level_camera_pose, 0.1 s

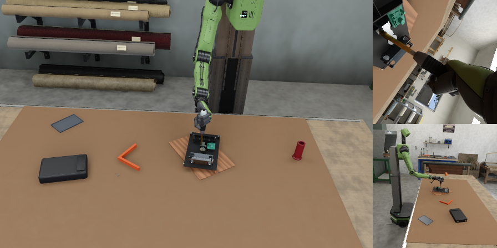R 83 984 1302, -61 9 -79, 79 3 -61, 0, tips 35 64 103, 20 38 68, 5 37 67, -9 35 61. Base. Camera 1953, 3 60 80, 100 -4 0
R521746575439509421579503439000t500500500i500500500m500500500r500500500 B500500500

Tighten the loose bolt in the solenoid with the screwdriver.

R521747576439508421579503439000t499501500i501507490m500509492r499510493
